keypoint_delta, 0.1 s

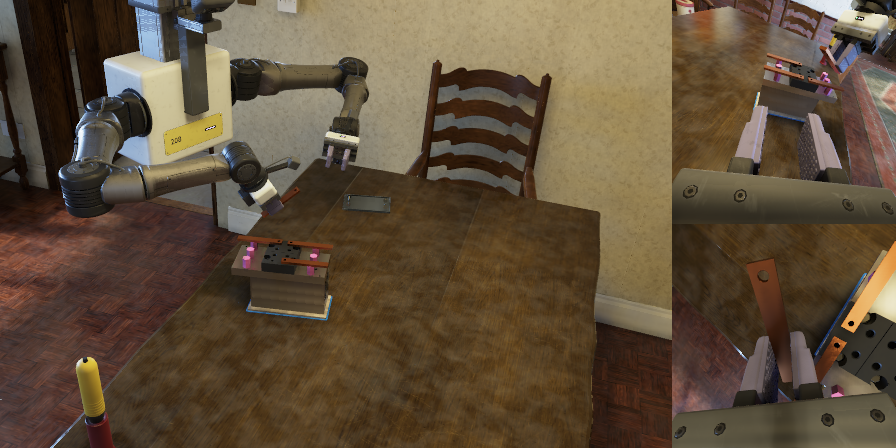R -123 811 1450, 37 84 41, 50 19 -85, 15. L 32 797 1677, -15 12 -98, -98 -11 13, 31. Base. Camera 1046, 2 51 86, 100 -4 0

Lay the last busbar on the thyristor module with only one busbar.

R496496491497514474483510487 L507482509515534501516533509
